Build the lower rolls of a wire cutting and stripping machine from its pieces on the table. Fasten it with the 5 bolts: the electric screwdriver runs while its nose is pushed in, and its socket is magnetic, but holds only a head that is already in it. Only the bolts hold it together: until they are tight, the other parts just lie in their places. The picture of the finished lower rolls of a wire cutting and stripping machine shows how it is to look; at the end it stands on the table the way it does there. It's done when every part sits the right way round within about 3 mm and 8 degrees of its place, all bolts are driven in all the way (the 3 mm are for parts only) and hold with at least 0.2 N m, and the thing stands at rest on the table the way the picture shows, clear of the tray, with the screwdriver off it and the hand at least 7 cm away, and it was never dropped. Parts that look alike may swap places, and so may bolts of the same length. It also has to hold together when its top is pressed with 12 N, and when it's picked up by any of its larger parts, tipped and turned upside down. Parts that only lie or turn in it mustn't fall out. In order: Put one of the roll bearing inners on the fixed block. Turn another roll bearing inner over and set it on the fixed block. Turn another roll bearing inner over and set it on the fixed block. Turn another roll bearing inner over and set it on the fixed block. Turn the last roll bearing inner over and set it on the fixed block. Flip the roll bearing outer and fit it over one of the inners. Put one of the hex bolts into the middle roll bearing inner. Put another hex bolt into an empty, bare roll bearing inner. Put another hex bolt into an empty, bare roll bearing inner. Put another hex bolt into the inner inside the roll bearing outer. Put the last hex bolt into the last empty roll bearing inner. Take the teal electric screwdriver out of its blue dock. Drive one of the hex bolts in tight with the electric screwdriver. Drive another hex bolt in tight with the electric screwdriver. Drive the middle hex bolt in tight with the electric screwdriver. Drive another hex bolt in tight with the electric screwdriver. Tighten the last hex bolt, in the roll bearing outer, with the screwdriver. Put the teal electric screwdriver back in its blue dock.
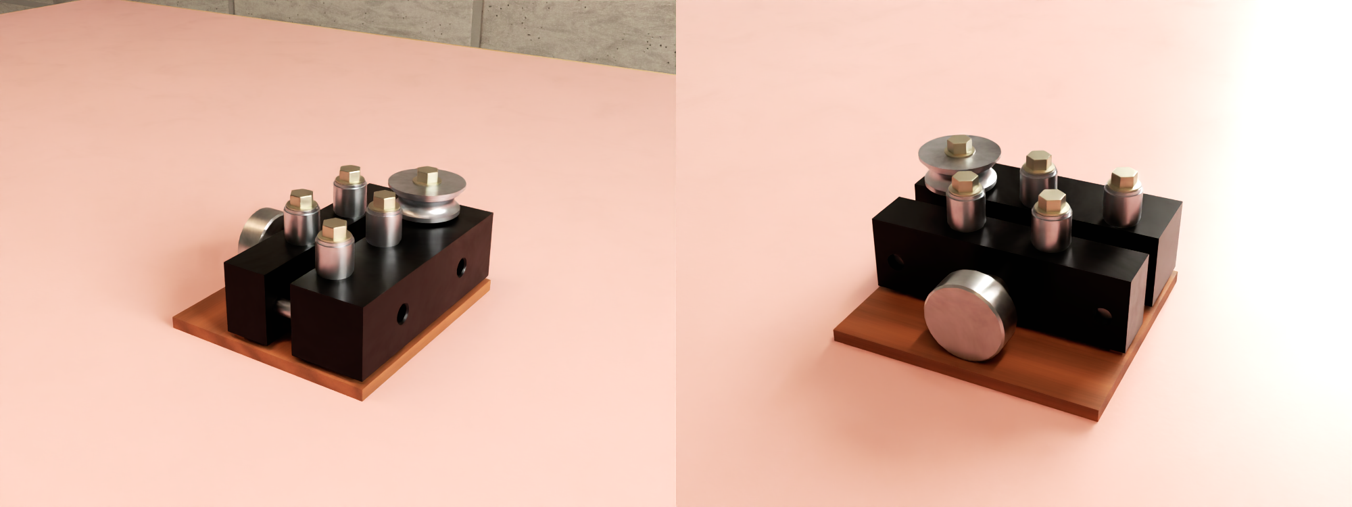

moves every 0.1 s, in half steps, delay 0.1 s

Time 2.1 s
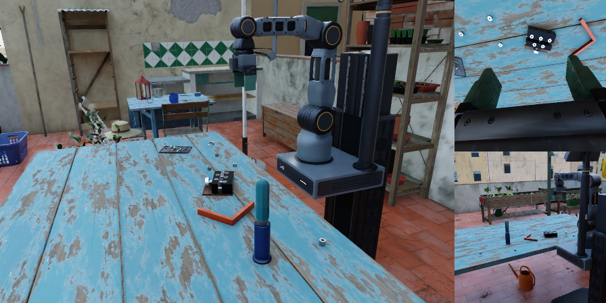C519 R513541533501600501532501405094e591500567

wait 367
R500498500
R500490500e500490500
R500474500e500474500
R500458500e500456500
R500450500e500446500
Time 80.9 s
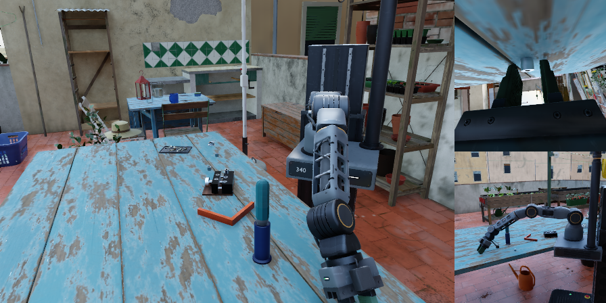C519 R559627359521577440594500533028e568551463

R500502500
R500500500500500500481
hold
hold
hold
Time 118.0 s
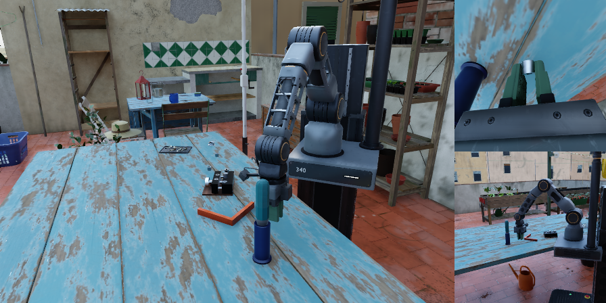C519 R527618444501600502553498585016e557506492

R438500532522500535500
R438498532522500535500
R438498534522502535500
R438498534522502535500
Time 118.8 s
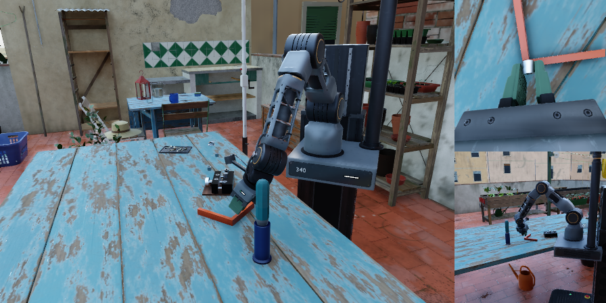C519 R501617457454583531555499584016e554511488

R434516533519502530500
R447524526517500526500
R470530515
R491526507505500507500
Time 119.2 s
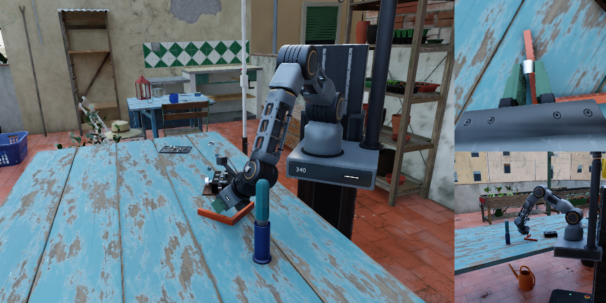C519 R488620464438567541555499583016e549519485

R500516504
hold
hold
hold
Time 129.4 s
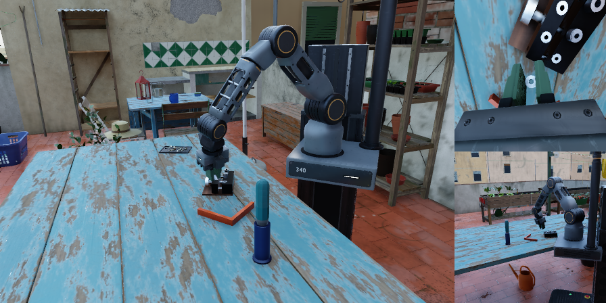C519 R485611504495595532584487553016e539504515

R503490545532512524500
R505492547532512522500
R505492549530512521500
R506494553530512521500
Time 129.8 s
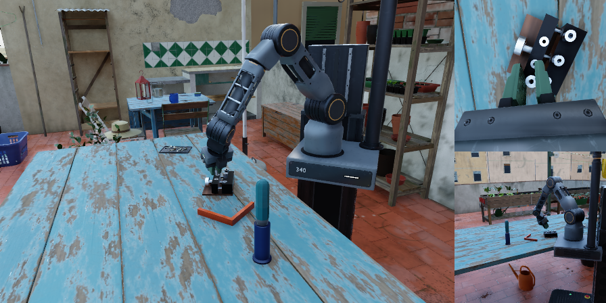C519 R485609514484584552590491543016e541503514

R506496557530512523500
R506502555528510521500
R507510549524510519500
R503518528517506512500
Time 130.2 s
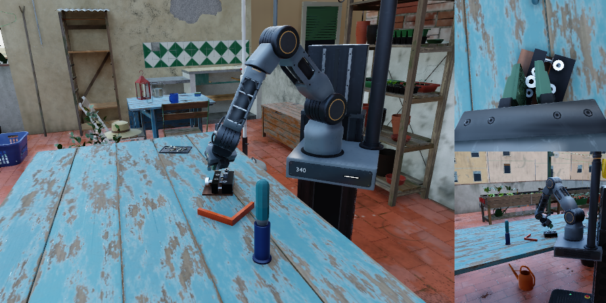C519 R486609525476569569594498535016e540504513

R501522510
hold
hold
hold
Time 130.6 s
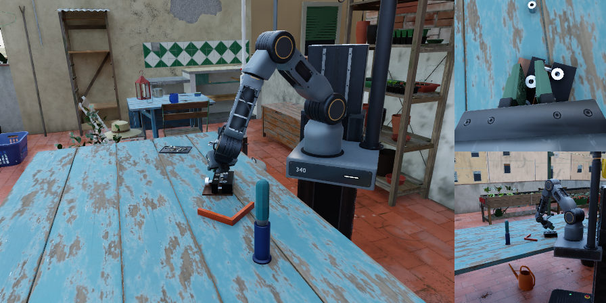C519 R487612527475564573594499533016e537507511

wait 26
R500502500
R500506500
R500510502
R500512502
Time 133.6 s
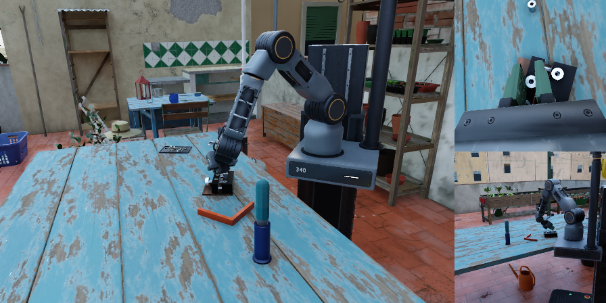C519 R487613527475564573594499533016e537508511

R498512502
R498510502
R498508502
R500506500
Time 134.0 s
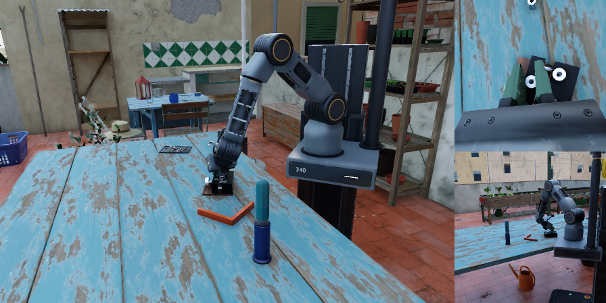C519 R486615528475564573594499533016e535509511

R500506500
hold
R500504500500502500500
hold
R500504500500500500500
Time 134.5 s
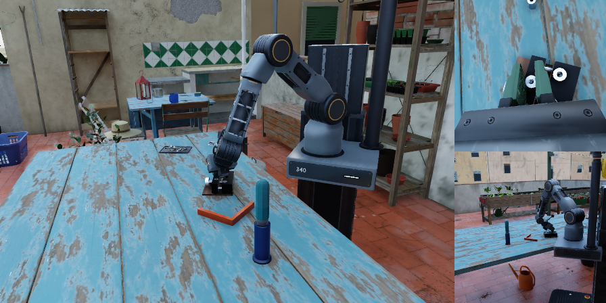C519 R486616528475564573595500533016e535510511

hold
hold
R500504500500500500515
R500504500500500500508
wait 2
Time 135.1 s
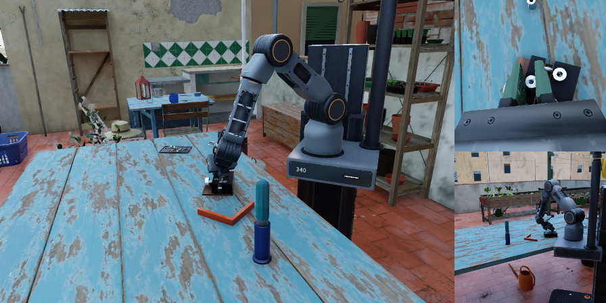C519 R486616528475564573595500532017e535510511

hold
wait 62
R500500500
R500486500
R500466502
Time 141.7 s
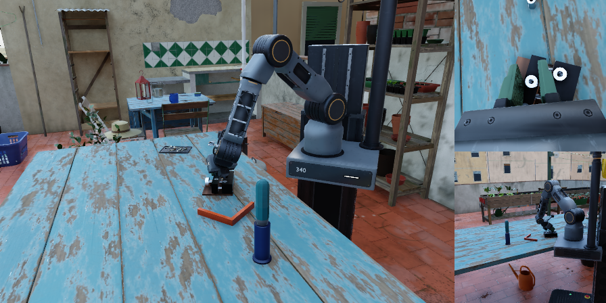C519 R486616528475564573595500533024e535510511

R497456512490500497500
R494462521481502494505
R493478531471504493500
R492496533465504492503
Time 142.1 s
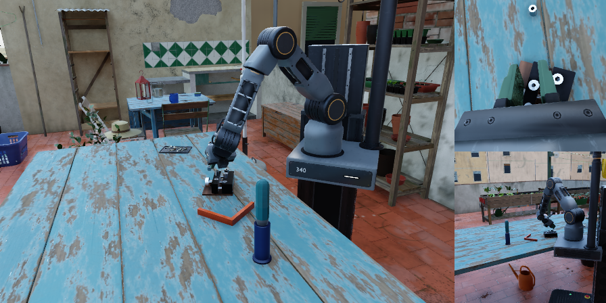C519 R486609530477569569595500532024e539504516

R494504534465504492500
R493506531465504492504
R493506529463502490500
R491508529463502490500
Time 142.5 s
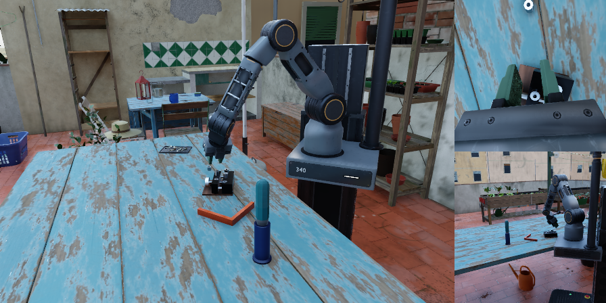C519 R484609537483585550596502529027e542499526

R493508527465504492500
R493506523465504492503
R494506521467502492500
R494506521467502492500
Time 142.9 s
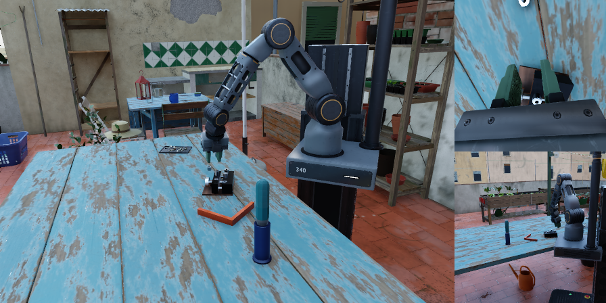C519 R483611542491596526597502526030e542498534

R496508522467504492500
R496506522465504492503
R494506521463502490500
R494506521463502490500
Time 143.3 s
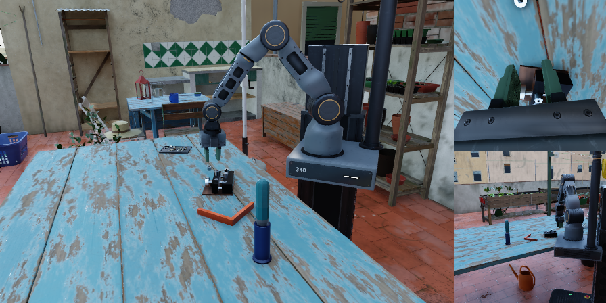C519 R482612547497600502597503523033e540499542

R493508523465502492500
R493506523465504492500
R493506525463504492500
R493508527463502492500
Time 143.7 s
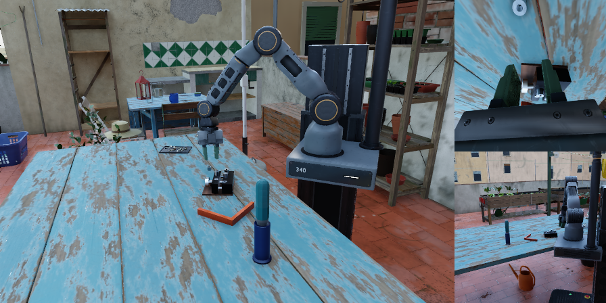C519 R480613552503597476598502520033e536503550

R493510529463502492500
R493510531463504492500
R493516531465504492500
R493522527467502492500
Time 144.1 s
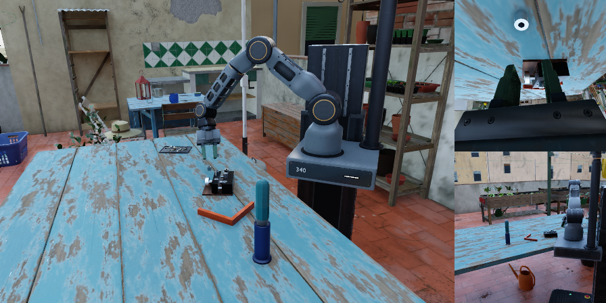C519 R479615558508587451599501517033e531512560

R494526517477502493500
R497524508488502497500
R500516502
hold
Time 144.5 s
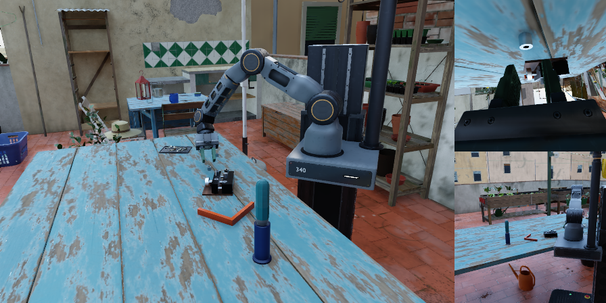C519 R477620562510576436599499516033e526522568

hold
hold
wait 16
R500500500500500500495
R500510500
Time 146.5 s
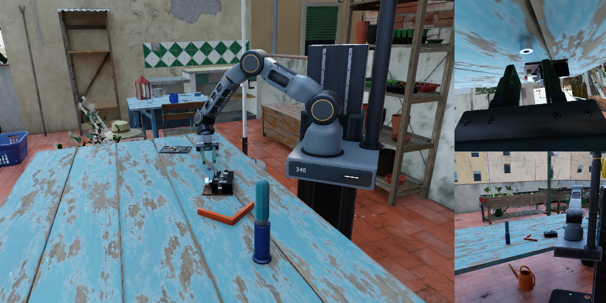C519 R478621562510576436599499515033e526522568

R502526502
R500532502500500500505
R498528502
R498518500
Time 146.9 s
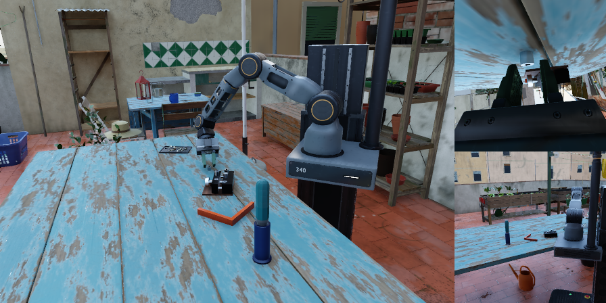C519 R478625562510576436599499515028e525525569

R500510500
R500504500
R500502500
R500500500500500500481
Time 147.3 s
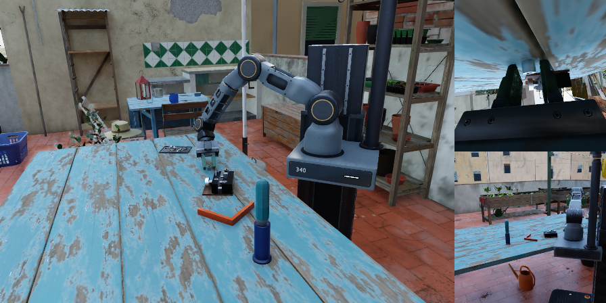C519 R477628562510576436599499515028e524527569

hold
hold
hold
hold
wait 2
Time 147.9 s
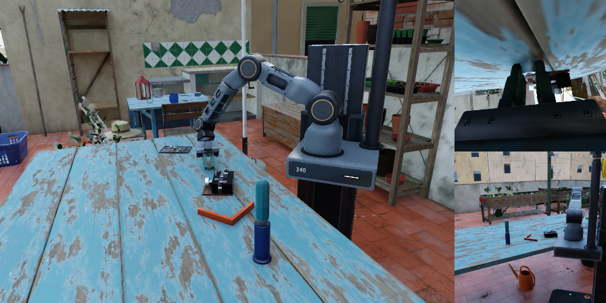C519 R477627562510576436599499515017e524527569

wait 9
R500496500
R500480500
R500460498504498500500
R503442486513492495500
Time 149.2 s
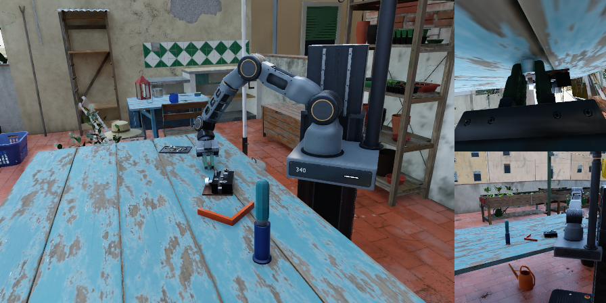C519 R477626562510576436599499515016e524526569

R507434471523486492500
R509446453527482489500
R510466441528480487500
R511482435530478487500
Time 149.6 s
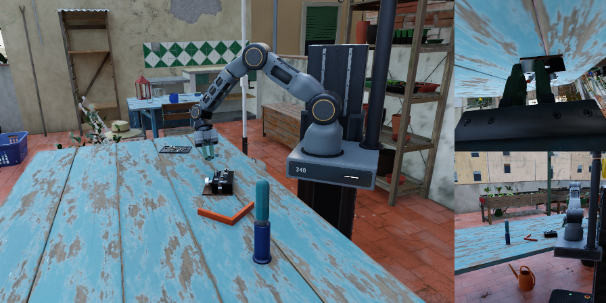C519 R479614557518584449597493523016e528515561

R511492435530478487500
R511496439531480491500
R510498441531480491500
R510498445531480495500
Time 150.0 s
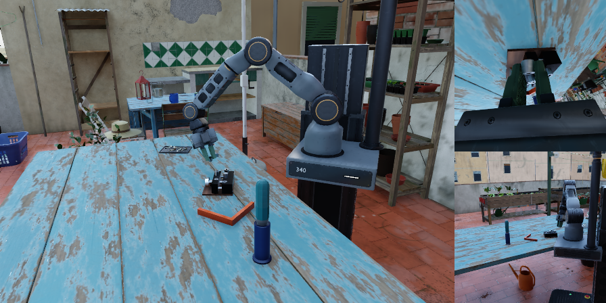C519 R481612544532590472591478534016e528511548

R510500447532480497500
R510502449532480501500
R508502449532480503500
R508500449531480507500
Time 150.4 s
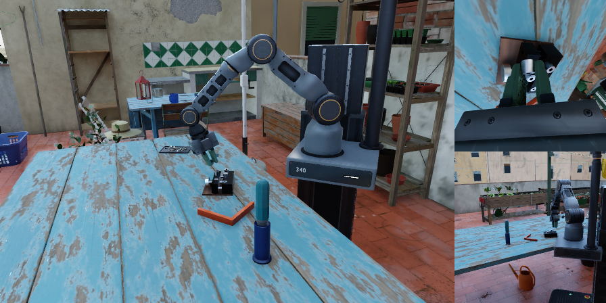C519 R483612533536593498585468541016e529509536

R506498446531480509500
R504496446531480511500
R504498444531480513500
R504498446526480517500
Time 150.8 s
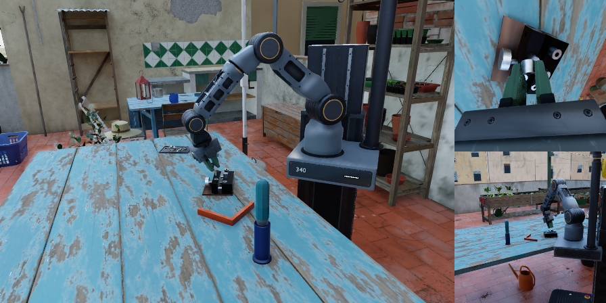C519 R484611522528593525581463545016e531508525

R504498446524480519500
R502498446524480521500
R502500444522480522500
R502500442520478524500
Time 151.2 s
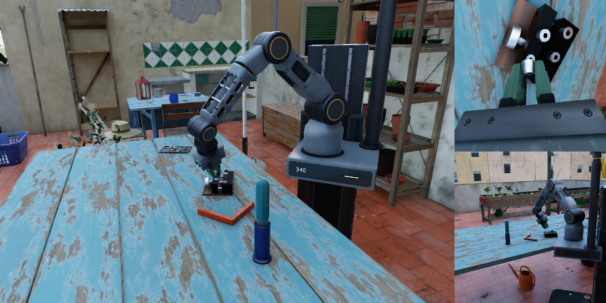C519 R485611510511589545579465550016e535508514

R502498442517478526500
R501498436513478528500
R499496434511478529500
R500498430509476529500
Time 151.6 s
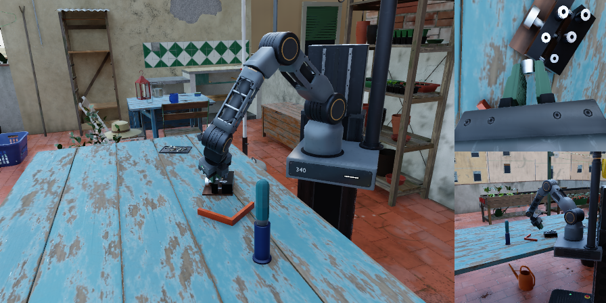C519 R485611498486582555576473559016e540509505

R502498428505476529500
R504500426501476528500
R504506424499476528500
R505520418499474528500
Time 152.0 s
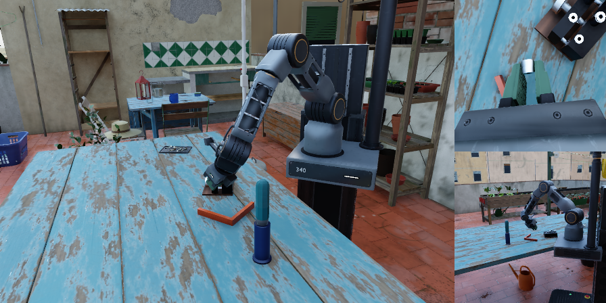C519 R485610483460574554570486570016e545510496

R505534418497474526500
R502546440498480520500
R498550466499486512500
R498546486501492506500
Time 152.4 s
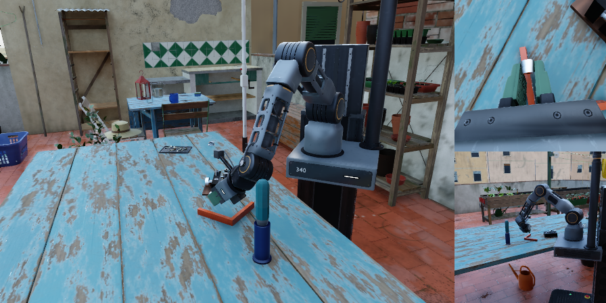C519 R486616467439566545558498581016e548517487

R500532496
R502516500
hold
hold
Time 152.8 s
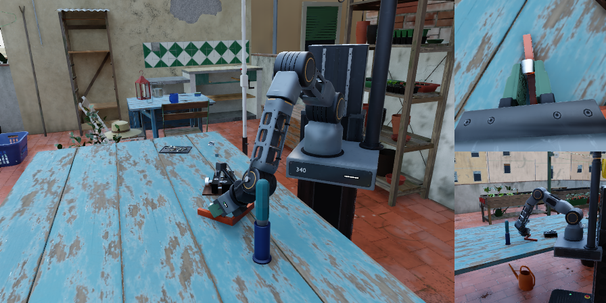C519 R486624465436564543555500583016e547522483

hold
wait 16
R500502500
R500508500
R500512498
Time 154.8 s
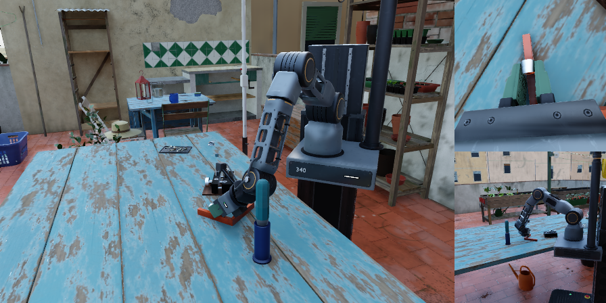C519 R486624465436564543555500583016e547522483

R500514498500502500500
R500512498
R500510500
R500506500500500500514
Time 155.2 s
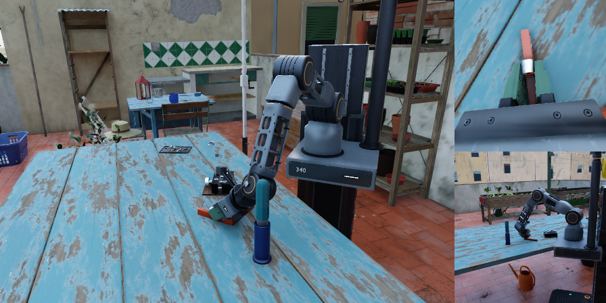C519 R486627465437564543556499583016e546525482

R500502500500500500505
hold
hold
R500500500
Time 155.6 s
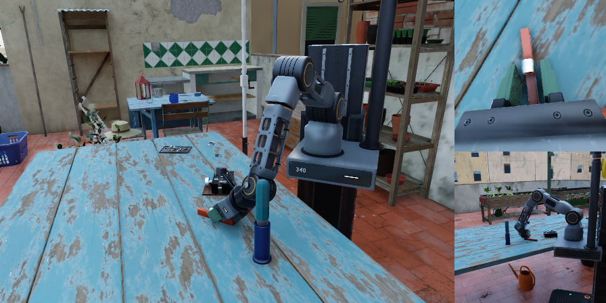C519 R486627465436564543556499583030e546525482

hold
R500500500498500498500
R500498500493500491500
R500496500488500483500
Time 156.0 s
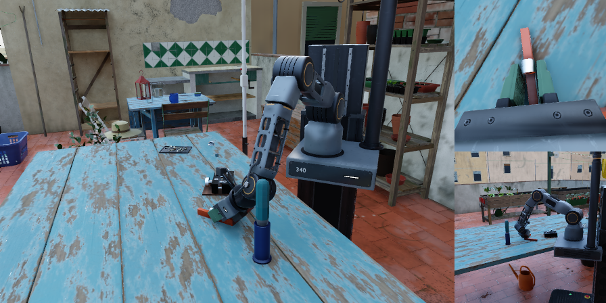C519 R486627465437565543556500583021e546525482

R500496502483500474500
R498496502481500470500
R498496504479500468500
R498496502477500467500
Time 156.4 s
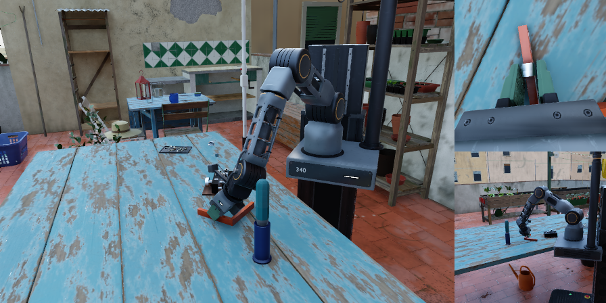C519 R486626465451580534556499583021e544520487

R498496502477500469500
R496498502479500470500
R496498502479500468500
R498498502477500467500
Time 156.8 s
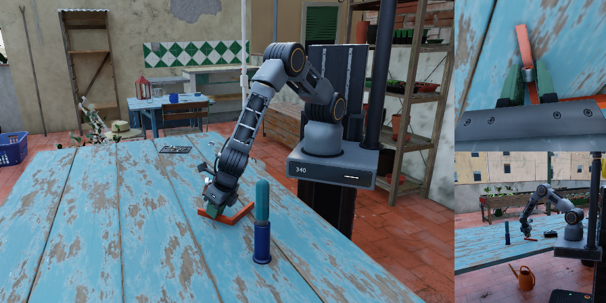C519 R486626466471593521556499583021e541516494

R498496502477500469500
R498498504479500470500
R496500504479498468500
R496502502477498467500
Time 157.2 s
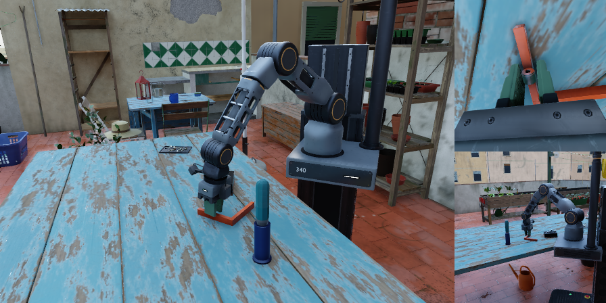C519 R485625466493600506556499583021e537515499

R498502502477500467500
R498500502477500467500
R498500502477500467500
R496500502477500467500
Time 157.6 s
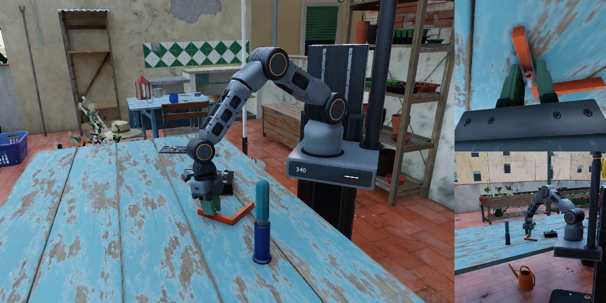C519 R485626467517598490555499583021e531519504

R498502502479500468500
R496502502479500470500
R498502500477500469500
R498502502479500472500
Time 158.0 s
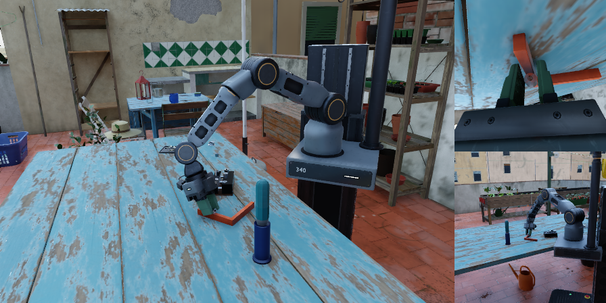C519 R484626467538589475555499583021e524526507

R498502502484500476500
R498502500490500483500
R500502500491500487500
R500502500493500491500
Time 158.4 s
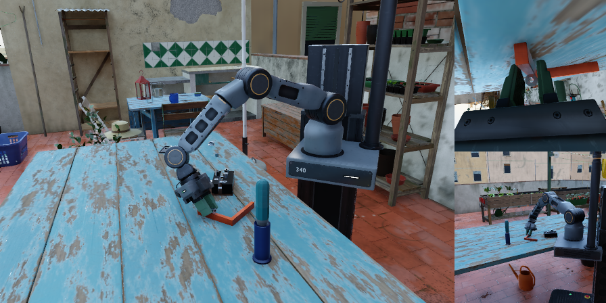C519 R484626467552579467555499583021e519534510

hold
R500502500500500498500
hold
R500500500500500500488
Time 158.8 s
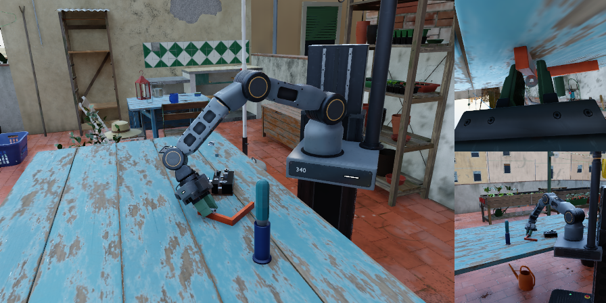C519 R484627467554576465555499583021e518536510

hold
hold
hold
hold
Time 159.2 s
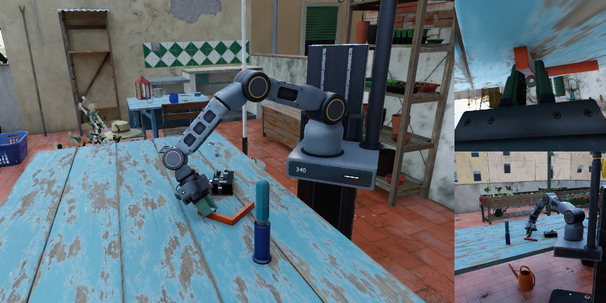C519 R484627467554576465555499583016e518536510

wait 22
R500494500
R500476502
R501462506504502502500
R502458520513506509500
R503466530524510517500
